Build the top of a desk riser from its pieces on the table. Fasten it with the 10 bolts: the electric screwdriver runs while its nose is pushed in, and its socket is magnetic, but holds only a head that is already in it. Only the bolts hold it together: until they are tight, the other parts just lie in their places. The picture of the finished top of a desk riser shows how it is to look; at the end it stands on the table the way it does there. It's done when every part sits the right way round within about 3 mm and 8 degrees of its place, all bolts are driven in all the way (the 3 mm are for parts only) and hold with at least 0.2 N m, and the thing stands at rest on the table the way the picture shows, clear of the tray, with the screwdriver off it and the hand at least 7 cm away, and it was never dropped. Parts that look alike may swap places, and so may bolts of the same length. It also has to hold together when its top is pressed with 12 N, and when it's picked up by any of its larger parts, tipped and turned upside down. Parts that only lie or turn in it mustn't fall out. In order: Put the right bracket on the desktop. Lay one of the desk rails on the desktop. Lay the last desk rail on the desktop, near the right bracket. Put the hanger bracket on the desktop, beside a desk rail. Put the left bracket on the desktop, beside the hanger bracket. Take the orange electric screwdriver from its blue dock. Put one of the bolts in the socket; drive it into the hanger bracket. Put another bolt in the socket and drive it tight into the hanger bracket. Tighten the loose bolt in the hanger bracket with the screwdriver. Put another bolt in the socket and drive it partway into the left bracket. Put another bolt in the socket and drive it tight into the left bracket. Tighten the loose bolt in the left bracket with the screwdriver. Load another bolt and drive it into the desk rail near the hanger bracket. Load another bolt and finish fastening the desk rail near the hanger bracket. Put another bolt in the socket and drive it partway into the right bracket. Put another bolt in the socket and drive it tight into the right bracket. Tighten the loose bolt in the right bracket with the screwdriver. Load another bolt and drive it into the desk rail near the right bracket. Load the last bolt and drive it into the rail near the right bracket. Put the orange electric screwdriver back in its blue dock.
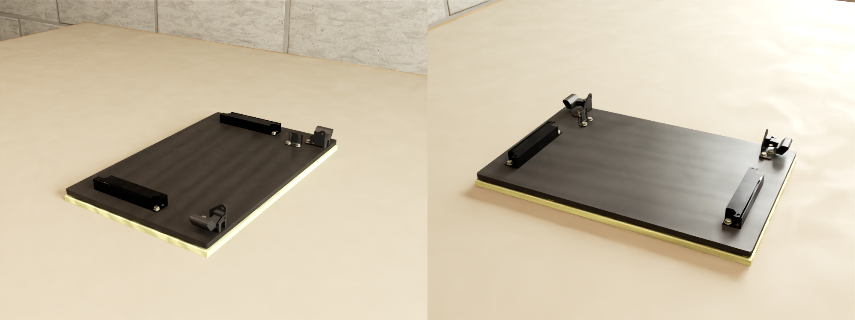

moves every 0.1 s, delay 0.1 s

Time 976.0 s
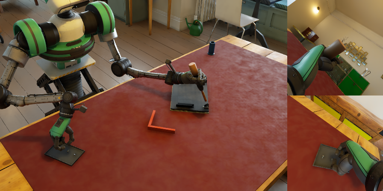C535 R420731482517597486436501424006t517532606i518562608m507544574r490540566l479539559e342688519 L570684546519482403410537476000t515451621i523457623m505454623r491467564l479464565e471714631

R500516502500515500500
R499514501500509500500
R500511501
hold
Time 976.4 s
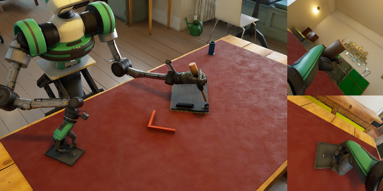C535 R420737483515598483423501436006t517532606i518562608m507544574r490540566l479539559e348693520 L571684546519482403410537476000t515451621i523457623m505454623r491467564l479464565e471714631

R500502500500500500500
Ri500501500
L500499500
hold
hold
Rt500499501
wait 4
Rt500503501i500497501
Rt500504500i500496500
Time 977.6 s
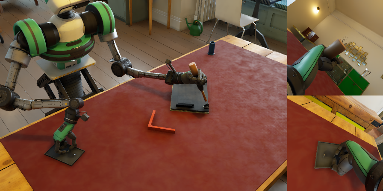C535 R420738483515598483423501436005t517532606i518562607m507544574r490540566l479539559e349693521 L570684546519482403410537476000t515451621i523457623m505454623r491467564l479464565e471714631

Rt500504500i500495500
Rt500503500i501495500
Ri501495500
Ri501495500
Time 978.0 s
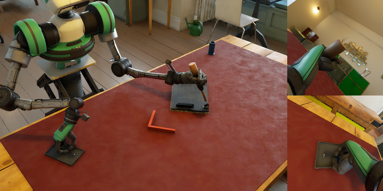C535 R420738483515598483423501436000t518536606i519556608m507544574r490540566l479539559e349693521 L570684546519482403410537476000t515451621i523457623m505454623r491467564l479464565e471714631

Rt500502500i500496500
Rt500498500i499500500
Rt500500499i500499499m500500499r500500499l500500499
Ri500498499m500500498r500500498l500500498
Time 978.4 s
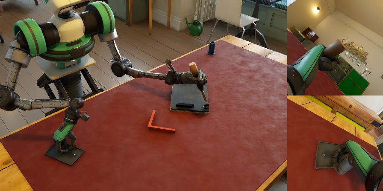C535 R420738483515598483423501436000t518537606i519552607m507544574r490540566l479539559e349693521 L570684546519482403410537476000t515451621i523457623m505454623r491467564l479464565e471714631

R499500501t500501500m500500497r500500497
Ri500499500l500500498
Rm500500498r500501498
Rt500501500
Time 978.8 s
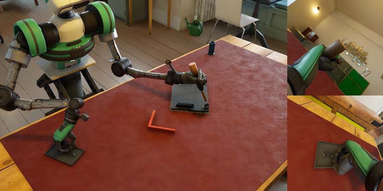C535 R420738483515598484423501436000t518538605i519551607m507544571r490540563l479539557e349693521 L570684546519482403410537476000t515451621i523457623m505454623r491467564l479464565e471714631

R500498500
R500494500
R500490500i500499500
R499489500
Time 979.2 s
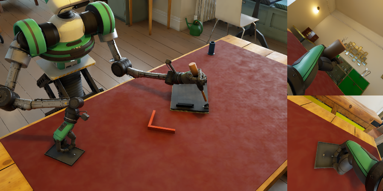C535 R420737483515598484423501436000t518538606i519551607m507544570r490541562l479539557e349693521 L570684546519482403410537476000t515451621i523457623m505454623r491467564l479464565e471714631

R500490500
R500494500t500501500
hold
hold
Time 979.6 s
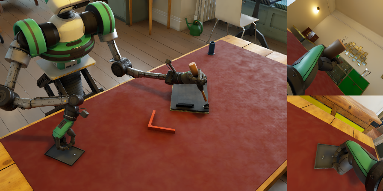C535 R420734483515598484423501436000t518538606i519551607m507544570r490541562l479539557e349693520 L570684546519482403410537476000t515451621i523457623m505454623r491467564l479464565e471714631

hold
hold
hold
Rt500499500i500503500m500500501r500500501l500500501
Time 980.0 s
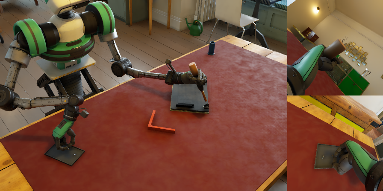C535 R420734483515598484423501436000t518538606i519551607m507544570r490541562l479539557e349693520 L570684546519482403410537476000t515451621i523457623m505454623r491467564l479464565e471714631

Rt500496501i499508501m500500502r500500502l500500502
Rt500495501i499510501r500499503
Rm499500502r500500502l500500502
Rm499500502r500500502
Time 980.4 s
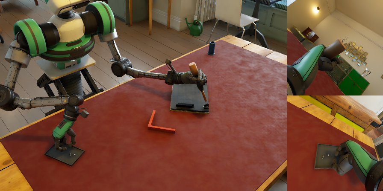C535 R420734483515598484423501436002t518535607i518559608m507544572r490540565l478539558e349693520 L570684546519482403410537476000t515451621i523457623m505454623r491467564l479464565e471714631

hold
hold
Rm500500501
hold
hold
hold
Rt500500499
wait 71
R499498500500495500500
R499497500500489500500
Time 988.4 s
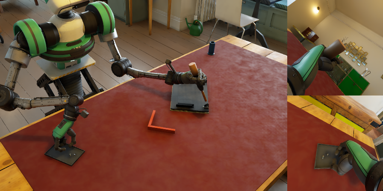C535 R420734483515598484423501436004t518533606i518561608m506544574r490541566l478539559e349693520 L570684546519482403410537476000t515451621i523457623m505454623r491467564l479464565e471714631

R499495500500484500500
R499495500500481500500
R499495500500480500500
R499494499500480500500e478482497
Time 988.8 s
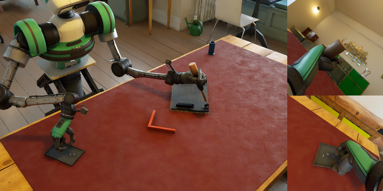C535 R420732483517598487438500421004t518533606i518561608m506544574r490541566l478539559e343689519 L570684546519482403410537476000t515451621i523457623m505454623r491467564l479464565e471714631

R499494499500480499500
R499494499500480499500
R499496500500480500500
R499496500500480500500
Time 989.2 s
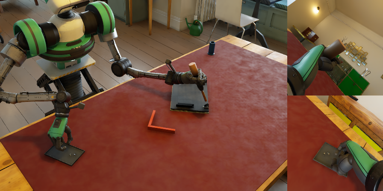C535 R420730483521598492463500407004t518533606i518561608m506544574r490541566l478539559e334682518 L570684546519482403410537476000t515451621i523457623m505454623r491467564l479464565e471714631

R500496500500480499500
R500496499500481499500
R499497499500481500500
R499498499500480500500
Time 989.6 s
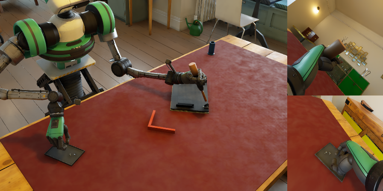C535 R420729483522597498491500400004t518533606i518561608m506544574r490541566l478539559e326675519 L570684546519482403410537476000t515451621i523457623m505454623r491467564l479464565e471714631

R499497499500480499500
R500497499500480499500
R500497500500480500500
R500497499500480500500
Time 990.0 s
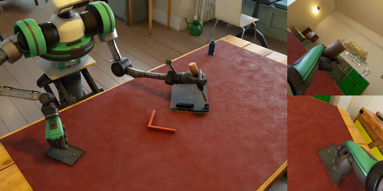C535 R420728483522597505520500402004t518533606i518561608m506544574r490541566l478539559e321667520 L570684546519482403410537476000t515451621i523457623m505454623r491467564l479464565e471714631

R499497499500480499500
R499497499500481499500
R500498500500481500500
R500498500500480500500
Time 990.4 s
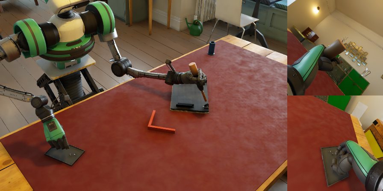C535 R420727483520597510547500412004t518533606i518561608m506544574r490541566l478539559e318661520 L570684546519482403410537476000t515451621i523457623m505454623r491467564l479464565e471714631

R500498500501480500500
R500498499501480500500
R500498499500480500500
R500498500500480499500
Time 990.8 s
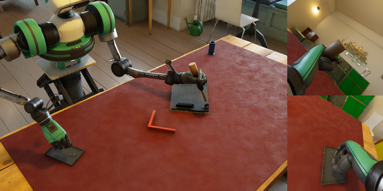C535 R420726483515597516570501429004t518533606i518561608m506544574r490541566l478539559e317660520 L570684546519482403410537476000t515451621i523457623m505454623r491467564l479464565e471714631

R500498500500480499500
R500499500500480500500
R500499500500480500500
R501499500500480500500
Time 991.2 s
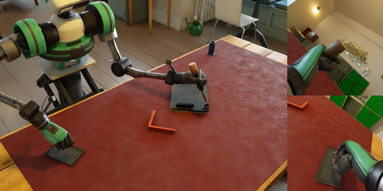C535 R420726483511597520587500452004t518533606i518561608m506544574r490541566l478539559e319661519 L570684546519482403410537476000t515451621i523457623m505454623r491467564l479464565e471714631

R501499500500479500500
R500499501500479500500
R500499500500480500500
R500499500500480500500e514509494
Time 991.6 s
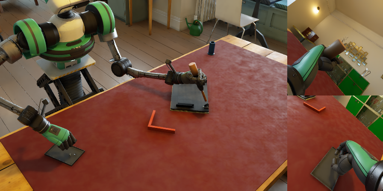C535 R420726483504597522598500479004t518533606i518561608m506544574r490541566l478539559e323666518 L570684546519482403410537476000t515451621i523457623m505454623r491467564l479464565e471714631

R500500500500480500500
R500500500500480500500
R501500501500480500500
R501499501500480500500
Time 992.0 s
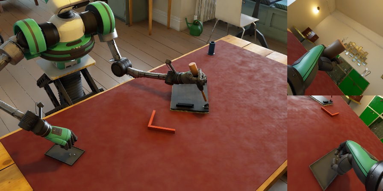C535 R420726483498597523600500508004t518533606i518561608m506544574r490541566l478539559e330671515 L570684546519482403410537476000t515451621i523457623m505454623r491467564l479464565e471714631

R500500501500480500500
R500500500500481500500
R500499500500481500500
R500499501500481500500
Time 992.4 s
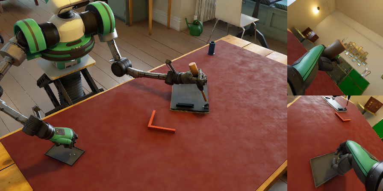C535 R420726483492597521593500536004t518533606i518561608m506544574r490541566l478539559e338674513 L570684546519482403410537476000t515451621i523457623m505454623r491467564l479464565e471714631

R500499501500483500500
R500500501500486501500
R500500500499491501500
hold
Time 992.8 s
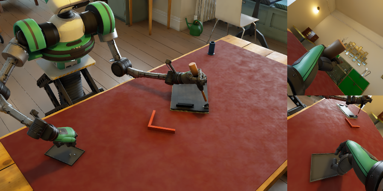C535 R420726483487597519582500558004t518533606i518561608m506544574r490541566l478539559e346676511 L571684546519482403410537476000t515451621i523457623m505454623r491467564l479464565e471714631

R500499500
hold
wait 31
Rt500499500i500501499
R501498498500495500500
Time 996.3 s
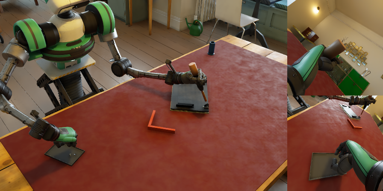C535 R420726483486598517580500560004t518533606i518561608m506544574r490541566l478539559e347676511 L570684546519482403410537476000t515451621i523457623m505454623r491467564l479464565e471714631

R504497496500490500500
R506498493500485500500
R507499492500483500500
R507501491500482500500
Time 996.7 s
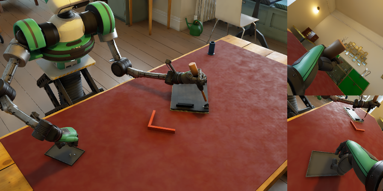C535 R421725481484598516572500570005t518532606i518562607m506544574r490541566l478539559e353676509 L570684546519482403410537476000t515451621i523457623m505454623r491467564l479464565e471714631

R507504492500481500500
R506506493500484500500
R505506495500487500500
R502503497499492501500
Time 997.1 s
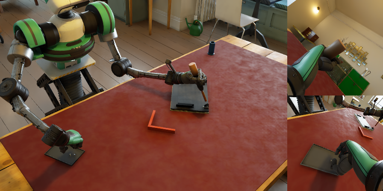C535 R424727477481598512552500585005t518532606i518562607m506544574r490541566l478539559e368674508 L571684546519482403410537476000t515451621i523457623m505454623r491467564l479464565e471714631

hold
R499499500500500500500
hold
hold
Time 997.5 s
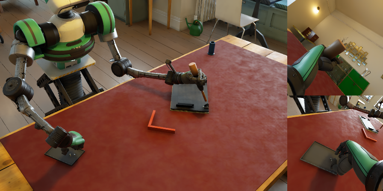C535 R425728476480597510546500589005t518532606i518562607m506544574r490541566l478539559e372674508 L570684546519482403410537476000t515451621i523457623m505454623r491467564l479464565e471714631

hold
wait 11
R500504501499498500500
R500512501499494500500
R499518501500493500500
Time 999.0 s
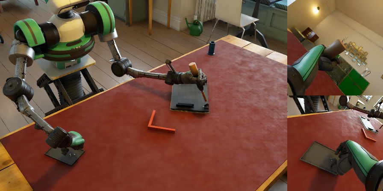C535 R425729476480598510545500589005t518532606i518562607m506544574r490541566l478539559e372674508 L570684546519482403410537476000t515451621i523457623m505454623r491467564l479464565e471714631

R499521500500493500500
R499518500500495500500
R500513500
R500506500
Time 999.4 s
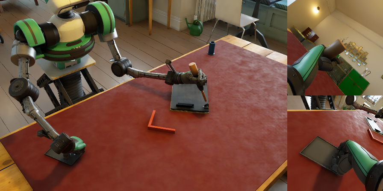C535 R424737476479597508537500593005t518532606i518562607m506544574r490541566l478539559e378675510 L571684546519482403410537476000t515451621i523457623m505454623r491467564l479464565e471714631

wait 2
Rt500499501
hold
Lt494487493
Rt499499501
hold
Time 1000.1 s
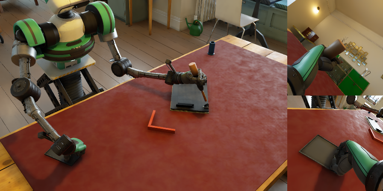C535 R425738476479598508536500593006t518532606i518562607m506544574r490541566l478539559e379675510 L570684546519482403410537476000t515451621i523457623m505454623r491467564l479464565e471714631

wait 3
R500501500t500504500i500496500
hold
Rt500504500i500496500
Ri500496500
Ri500496501
